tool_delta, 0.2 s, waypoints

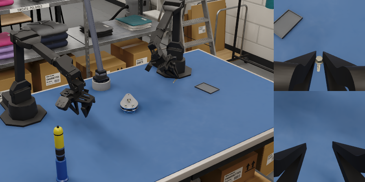R -225 878 1519, 9 98 16, 86 1 -51, 40. L 212 901 1956, 60 79 -12, -27 6 -96, 10. Camera 1016, 0 45 89, 100 -1 0

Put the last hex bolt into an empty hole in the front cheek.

R500500499499499500500 L456528460467523527496
